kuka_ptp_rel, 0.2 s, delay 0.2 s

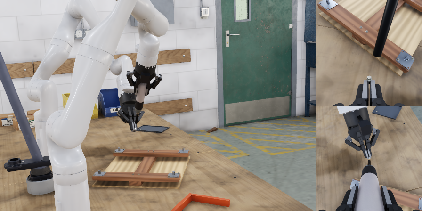R joints 10 27 -40 93 -12 41 36, 412 114 287, 0 58 -82, 95 -25 -18, 32. L joints -39 40 -26 116 -29 46 119, 411 270 106, -5 -64 -77, -98 -12 17, 2. Camera -75 -1509 584, 31 93 -21, 94 -33 -5

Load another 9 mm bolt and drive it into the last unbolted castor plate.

R: PTP_REL {A1 1.06, A2 0.89, A3 0.48, A4 0.08, A5 0.43, A6 -1.16, A7 -0.37}
R: GRIP(0.0)
L: GRIP(0.4)
